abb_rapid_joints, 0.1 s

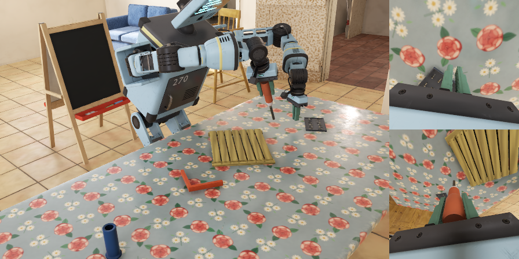R joints 135 19 -98 71 -56 74 109, 583 -19 290, -4 43 -90, -87 -46 -18, 34. L joints 129 48 -123 96 -85 64 -72, 529 308 54, 1 0 -100, -89 46 -1, 8. Torso joints 393. Base. Camera 1414 -1212 810, -66 62 -43, 70 71 -4
T_ROB_R: MoveAbsJ [134.8,18.5,-98.1,70.9,-56.1,74.5,109.5], vmax, fine, tool0;
T_ROB_R: g_MoveTo 34.2;
T_ROB_L: MoveAbsJ [128.8,47.8,-123.4,95.8,-85.1,64.1,-72.2], vmax, fine, tool0;
T_ROB_L: g_MoveTo 8.0;
Set_torso [392.7];
Set_base [0.0,0.0,0.0];

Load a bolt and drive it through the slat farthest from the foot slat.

T_ROB_R: MoveAbsJ [134.4,18.6,-98.2,70.9,-56.1,74.2,109.3], vmax, fine, tool0;
T_ROB_R: g_MoveTo 0.0;
T_ROB_L: MoveAbsJ [127.9,50.8,-123.8,90.7,-84.1,64.0,-89.7], vmax, fine, tool0;
T_ROB_L: g_MoveTo 9.0;
Set_torso [395.4];
